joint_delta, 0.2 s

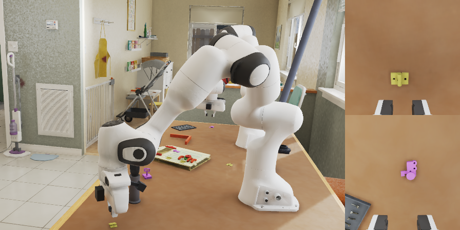R joints -15 10 -35 152 18 21 -144, 309 -699 94, 1 1 -100, -97 23 0, 33. L joints -72 38 37 120 -41 36 -152, 533 674 57, -1 1 -100, -56 83 1, 21. Camera 208 1623 590, 15 -96 -22, -99 -16 4

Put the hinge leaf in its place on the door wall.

R444543537475550490398500
